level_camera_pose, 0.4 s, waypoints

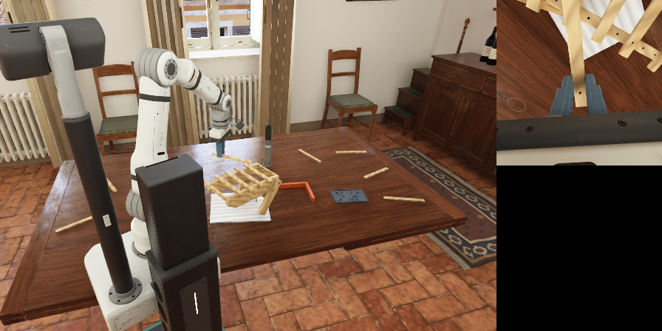R -116 644 1204, -4 100 2, -34 0 -94, 15. Base. Camera 874, 0 50 86, 100 0 0
R471661551496600502466500406015 B500500500

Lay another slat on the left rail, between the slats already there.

R482662542497600503434500425011
